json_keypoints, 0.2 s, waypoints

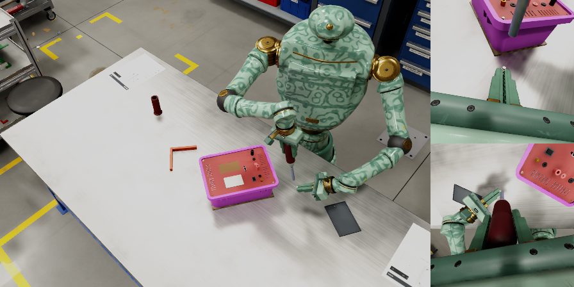R 479 -51 310, 1 19 -98, -35 -92 -18, 35. L 480 14 83, 0 -84 -54, -100 0 0, 2. Base. Camera 1463 47 1521, -60 -24 -76, -31 95 -6
{"right": {"points": [478.8, -73.1, 427.6, 488.9, -25.5, 314.6, 470.0, -76.0, 304.9]}, "left": {"points": [479.8, 115.5, 147.8, 468.8, 14.4, 83.2, 490.5, 14.3, 83.3]}, "base": [0.0, 0.0, 0.000]}

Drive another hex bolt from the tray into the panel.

{"right": {"points": [476.8, -64.4, 408.2, 485.2, -20.7, 294.7, 470.5, -59.6, 286.6]}, "left": {"points": [479.9, 115.7, 148.0, 469.8, 14.5, 83.5, 489.8, 14.5, 83.5]}}
